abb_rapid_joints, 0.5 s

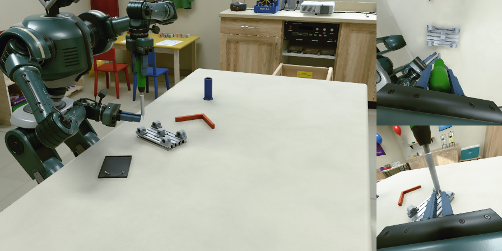R joints 53 29 -115 131 -43 -91 -84, 355 -11 112, 92 36 -17, 36 -93 0, 12. L joints 105 15 -83 100 107 -98 -33, 376 -3 292, -1 0 -100, 87 -50 -1, 36. Torso joints 355. Base. Camera 1052 -1245 682, -34 85 -39, 93 37 -1
T_ROB_R: MoveAbsJ [53.2,28.9,-115.3,131.2,-43.0,-90.9,-83.8], vmax, fine, tool0;
T_ROB_R: g_MoveTo 12.0;
T_ROB_L: MoveAbsJ [105.0,15.3,-82.5,100.1,106.9,-98.1,-32.7], vmax, fine, tool0;
T_ROB_L: g_MoveTo 36.2;
Set_torso [354.6];
Set_base [0.0,0.0,0.0];

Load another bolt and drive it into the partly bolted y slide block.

T_ROB_R: MoveAbsJ [53.3,32.8,-113.9,139.3,-35.5,-97.4,-89.0], vmax, fine, tool0;
T_ROB_R: g_MoveTo 14.8;
T_ROB_L: MoveAbsJ [105.1,15.3,-82.5,100.1,107.0,-98.2,-32.7], vmax, fine, tool0;
T_ROB_L: g_MoveTo 26.2;
